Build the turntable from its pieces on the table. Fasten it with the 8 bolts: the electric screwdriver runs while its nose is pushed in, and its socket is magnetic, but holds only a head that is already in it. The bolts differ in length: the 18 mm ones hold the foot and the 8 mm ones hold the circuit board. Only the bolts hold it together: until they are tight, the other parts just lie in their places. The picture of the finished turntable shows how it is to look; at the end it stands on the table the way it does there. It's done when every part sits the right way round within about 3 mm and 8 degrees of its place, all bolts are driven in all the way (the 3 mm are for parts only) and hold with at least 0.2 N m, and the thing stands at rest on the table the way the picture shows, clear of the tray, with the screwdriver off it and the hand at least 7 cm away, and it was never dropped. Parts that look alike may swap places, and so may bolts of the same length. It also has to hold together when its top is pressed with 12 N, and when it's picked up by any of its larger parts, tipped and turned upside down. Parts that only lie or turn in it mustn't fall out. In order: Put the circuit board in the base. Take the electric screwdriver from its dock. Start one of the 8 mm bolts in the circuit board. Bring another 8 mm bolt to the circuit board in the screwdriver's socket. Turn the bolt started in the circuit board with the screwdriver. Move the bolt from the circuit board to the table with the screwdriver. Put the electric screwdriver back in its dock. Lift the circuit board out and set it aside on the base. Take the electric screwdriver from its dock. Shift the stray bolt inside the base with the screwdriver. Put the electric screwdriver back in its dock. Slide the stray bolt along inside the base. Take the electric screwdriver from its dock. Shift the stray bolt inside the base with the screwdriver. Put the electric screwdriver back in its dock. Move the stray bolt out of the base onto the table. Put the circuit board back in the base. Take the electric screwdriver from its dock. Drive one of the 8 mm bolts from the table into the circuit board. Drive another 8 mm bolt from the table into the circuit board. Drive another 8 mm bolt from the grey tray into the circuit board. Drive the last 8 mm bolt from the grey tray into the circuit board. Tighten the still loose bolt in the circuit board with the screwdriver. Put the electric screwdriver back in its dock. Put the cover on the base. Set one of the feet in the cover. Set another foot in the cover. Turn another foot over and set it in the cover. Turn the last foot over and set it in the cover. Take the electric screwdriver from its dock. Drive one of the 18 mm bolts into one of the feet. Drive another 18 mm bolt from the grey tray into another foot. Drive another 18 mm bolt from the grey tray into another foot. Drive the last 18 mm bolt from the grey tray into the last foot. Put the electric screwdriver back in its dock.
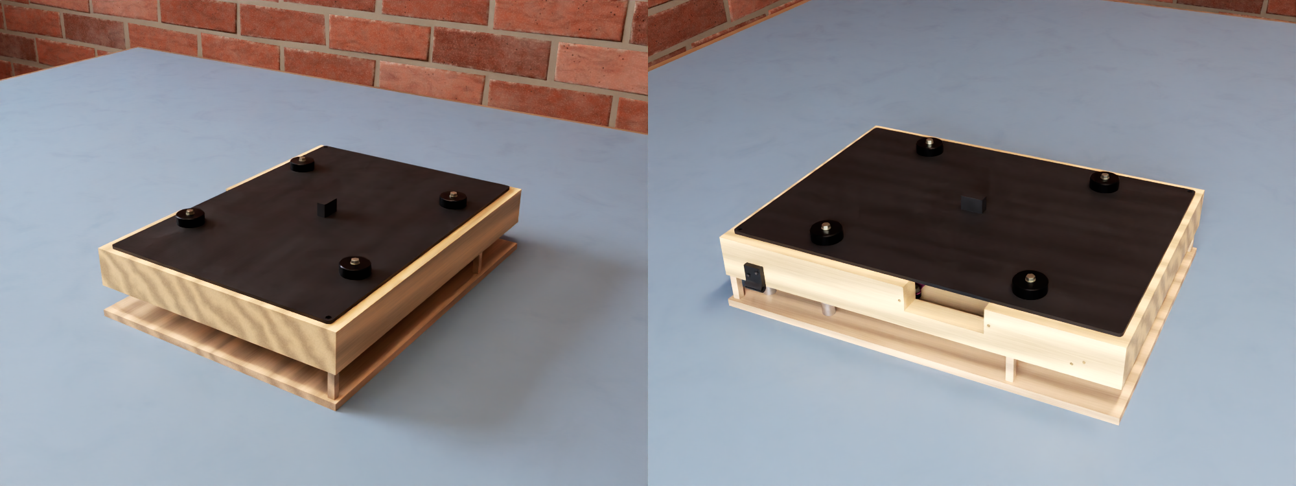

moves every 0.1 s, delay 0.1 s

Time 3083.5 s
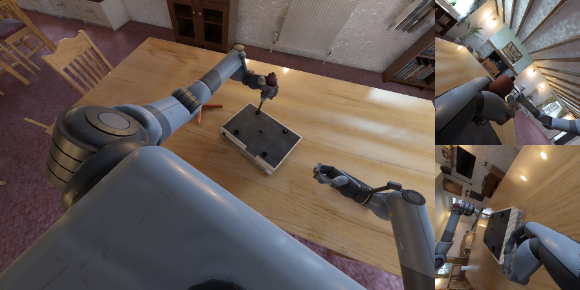C562 R590634291401496511508549587000t518539607i524550608m506544572r487541565e596599187 L552602356510501401401501490000t538443605i524463571m506464570r488468565e473588330 E535562

Lm501492488r500490491
Lm501492488r500490491
Li501491485m501492488r500490490
L500504499i501491485m501492488r500490490
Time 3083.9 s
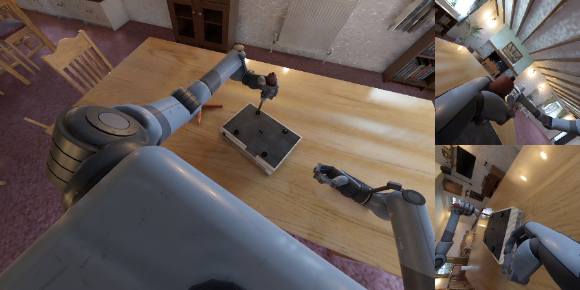C562 R590634291401496511508549587000t518539607i524550608m506544572r487541565e596599187 L552602357511501401401501489000t538442605i524463571m506464570r488468565e473588330 E535562

Li501491485m501492488r500490490
Li501491485m501492487r500490490
Li501491485m501492488r500490490
Li501491485m501492488r500490490
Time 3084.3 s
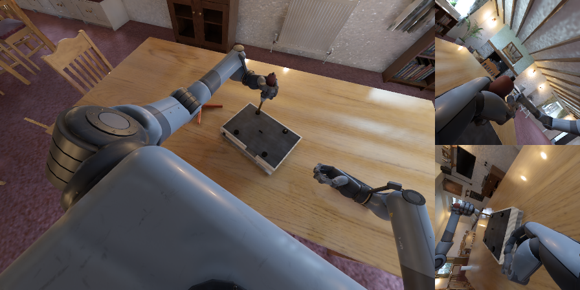C562 R590634291401496511508549587000t518539607i524550608m506544572r487541565e596599187 L552602356511501401401501489000t538442605i524463571m506464570r488468565e473588330 E535562

L499503500i501491485m501492488r500490490
Li501491485m501492488r500490490
Li501491485m501492488r500490491
Li501491485m501492488r500490491
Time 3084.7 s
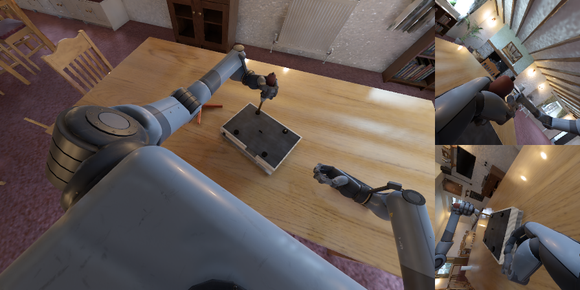C562 R590634291401496511508549587000t518539607i524550608m506544572r487541565e596599187 L552602356510501401401501490000t538442605i524463571m506464570r488468565e473588330 E535562

Li501491485m501492488r500490491
Li501491485m501492488r500490490
Li501491485m501492487r500490490
Li501491485m501492487r500490491
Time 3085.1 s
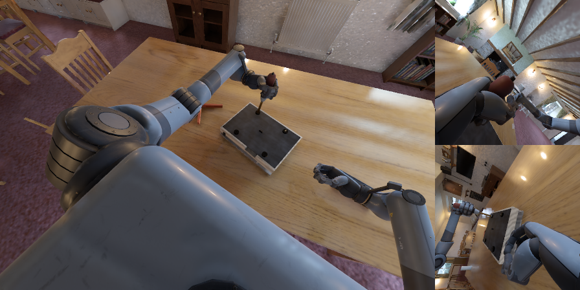C562 R590634291401496511508549587000t518539607i524550608m506544572r487541565e596599187 L552602356510501401401501490000t538442605i524463571m506464570r488468564e473588330 E535562

Li501491485m501492487r500490491
Li501491485m501492488r500490491
Li501491485m501492488r500490491
Li501491485m501492488r500490491
